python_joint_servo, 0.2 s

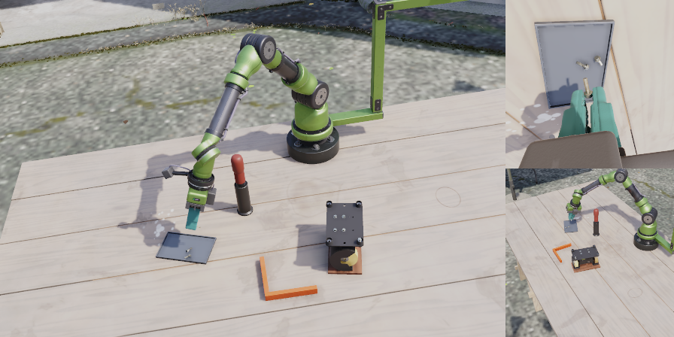R joints 51 34 10 91 -35 44 -120, 364 -397 100, 14 -33 -93, 97 -12 19, 8. Camera 1516 -245 1210, -77 2 -64, 11 99 -11
arm.servo_j([0.898, 0.596, 0.176, 1.591, -0.602, 0.763, -2.099])
arm.gripper.move(0.008)

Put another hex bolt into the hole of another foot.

arm.servo_j([0.793, 0.430, 0.134, 1.842, -0.668, 0.544, -1.917])
arm.gripper.move(0.000)
